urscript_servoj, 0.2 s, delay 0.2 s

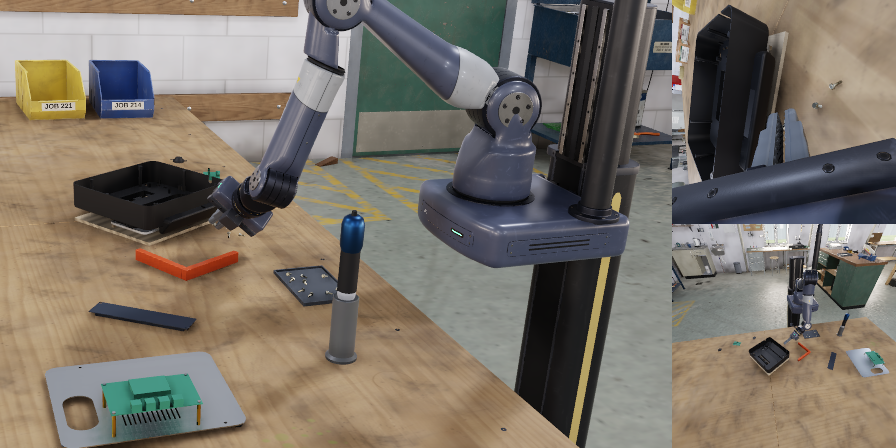R joints 9 67 93 -98 50 26, 510 -245 40, 19 -80 -56, -72 27 -64, 6. Torso joints 528. Base. Camera 1024 1420 664, -39 -86 -33, -92 39 8
servoj([0.1600, 1.1701, 1.6182, -1.7037, 0.8782, 0.4498])
rq_move(241)
set_torso([0.528])
set_base([0.000, 0.000, 0.0000])

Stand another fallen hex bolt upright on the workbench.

servoj([0.1766, 1.1387, 1.5407, -1.4152, 0.8342, 0.6593])
rq_move(246)
